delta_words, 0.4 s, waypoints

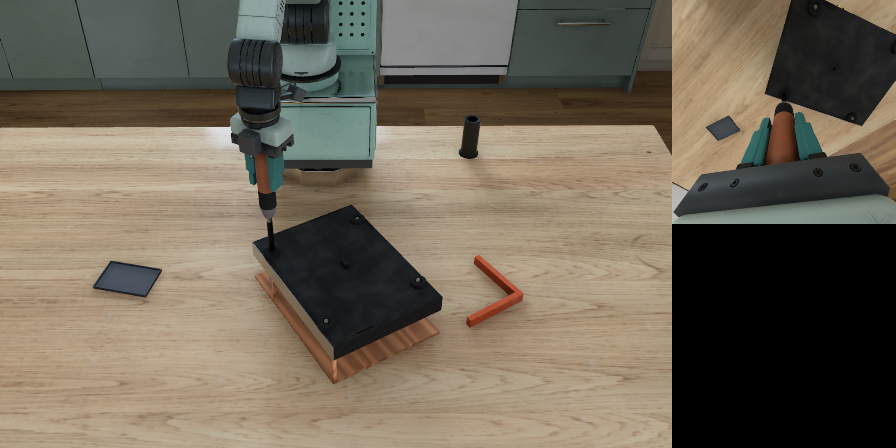R -131 762 1034, 0 100 0, 87 0 -49, 32. Camera 1033, -1 64 77, 100 1 0

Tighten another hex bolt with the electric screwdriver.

R left 2 ccw 28 close 32
